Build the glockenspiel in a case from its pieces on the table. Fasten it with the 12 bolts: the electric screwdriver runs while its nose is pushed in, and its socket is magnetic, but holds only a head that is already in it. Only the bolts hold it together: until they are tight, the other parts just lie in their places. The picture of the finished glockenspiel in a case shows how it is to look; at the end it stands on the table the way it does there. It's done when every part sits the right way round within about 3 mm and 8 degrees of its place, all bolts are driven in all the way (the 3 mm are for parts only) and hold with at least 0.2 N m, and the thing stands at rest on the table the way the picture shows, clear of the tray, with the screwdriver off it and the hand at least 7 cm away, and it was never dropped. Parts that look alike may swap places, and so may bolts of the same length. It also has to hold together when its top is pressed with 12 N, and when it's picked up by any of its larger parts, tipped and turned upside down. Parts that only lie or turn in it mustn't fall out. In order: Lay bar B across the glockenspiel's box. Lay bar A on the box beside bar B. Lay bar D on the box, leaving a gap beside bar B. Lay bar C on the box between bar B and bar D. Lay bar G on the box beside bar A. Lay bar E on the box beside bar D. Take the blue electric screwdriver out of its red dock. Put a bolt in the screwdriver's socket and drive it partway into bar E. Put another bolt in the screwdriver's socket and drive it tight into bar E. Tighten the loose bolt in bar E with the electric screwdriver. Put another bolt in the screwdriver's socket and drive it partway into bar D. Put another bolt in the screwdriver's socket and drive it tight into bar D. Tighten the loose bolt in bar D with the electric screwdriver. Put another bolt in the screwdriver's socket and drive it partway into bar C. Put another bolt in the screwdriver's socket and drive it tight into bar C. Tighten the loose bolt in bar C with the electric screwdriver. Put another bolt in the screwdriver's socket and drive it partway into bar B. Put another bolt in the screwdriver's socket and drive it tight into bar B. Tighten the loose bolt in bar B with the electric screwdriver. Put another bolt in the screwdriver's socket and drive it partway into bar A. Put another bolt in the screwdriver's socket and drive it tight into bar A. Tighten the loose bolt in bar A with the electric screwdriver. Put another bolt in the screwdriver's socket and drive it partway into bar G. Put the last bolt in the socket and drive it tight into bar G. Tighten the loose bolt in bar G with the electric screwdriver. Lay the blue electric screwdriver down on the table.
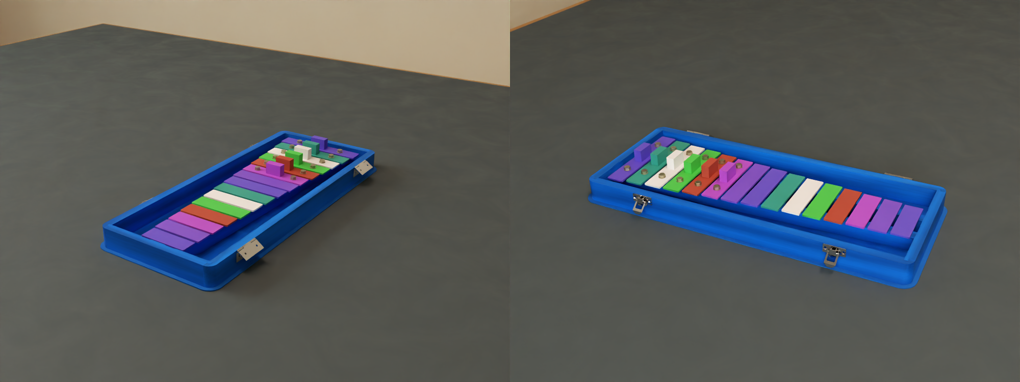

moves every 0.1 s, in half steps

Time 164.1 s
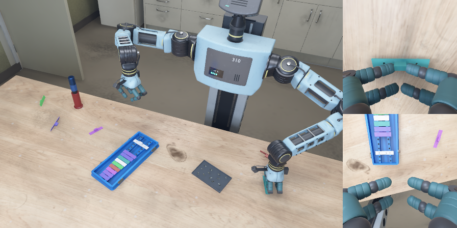C542 R462691488503600498421503561023t519480609i519519609m481520609r481481609e448651560 L610743411517598494512504599013t519515608i519486608m481491605r481509605e669666445

L502396504
L502404504
L501426502
L501456502
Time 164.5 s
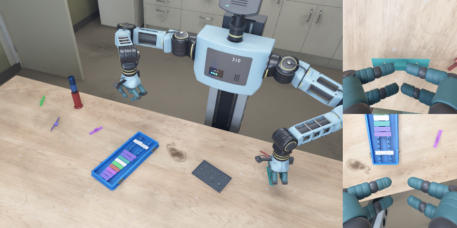C542 R462691488503600498421503561023t519480609i519519609m481520609r481481609e448651561 L610727411517598493512505599013t519515608i519486608m481491605r481509605e672661446

hold
hold
hold
hold
Li500506496
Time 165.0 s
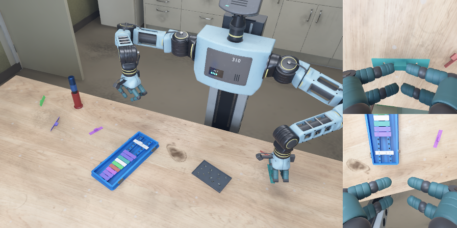C542 R462691488503600498421503561023t519480609i519519609m481520609r481481609e448651561 L610725411518598494512504599013t519515608i519486608m481491605r481509605e672661447

hold
B500498500
B500491500
B500481500
B500470500
